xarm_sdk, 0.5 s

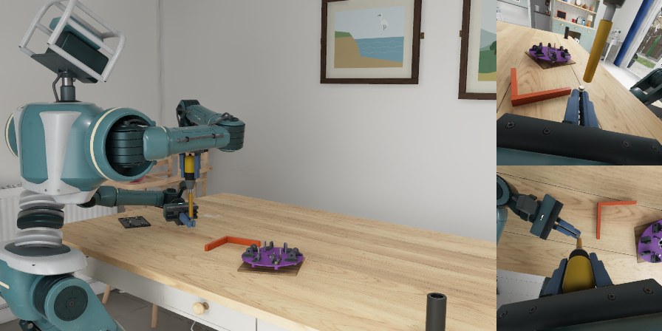R 461 14 240, 0 0 -100, 41 -91 0, 36. L 472 28 73, -34 -92 -22, -94 34 1, 4. Base. Camera -783 -1405 543, 72 68 -14, 68 -73 0
right.set_servo_cartesian([460.8, 13.8, 239.6, -179.9, -0.1, 24.4])
right.set_gripper_position(277)
left.set_servo_cartesian([471.8, 27.7, 73.1, 177.8, -77.5, -108.1])
left.set_gripper_position(30)
base.move(0.0, 0.0, 0.0)

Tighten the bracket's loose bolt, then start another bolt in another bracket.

right.set_servo_cartesian([460.6, 13.8, 240.7, -180.0, -0.1, 24.4])
right.set_gripper_position(0)
left.set_servo_cartesian([466.2, 23.7, 79.3, 177.9, -77.5, -108.1])
left.set_gripper_position(0)
base.move(0.0, -0.1, 0.0)
